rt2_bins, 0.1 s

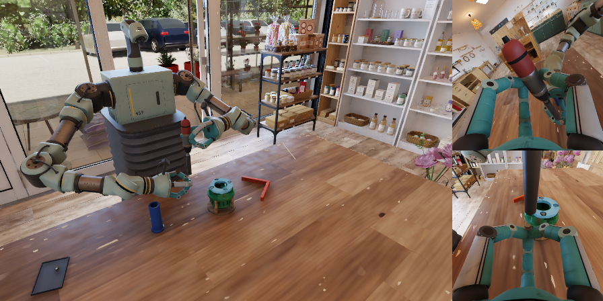R 489 -16 883, 9 95 -30, 85 -23 -48, 0, tips 0 -8 133, 8 4 133, -5 3 132. L 499 -10 1077, 18 -98 -3, -98 -18 1, 21, tips 0 29 146, 6 -12 140, -5 -13 140. Base. Camera 1256 -400 1460, -72 52 -46, 59 81 -1

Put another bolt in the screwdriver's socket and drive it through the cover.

0 128 128 128 128 128 128 255 128 127 129 128 128 127 128 128 128 128 128 128 128 128 128 244 128 128 128 128 128 128 128 128 128 128 128 128
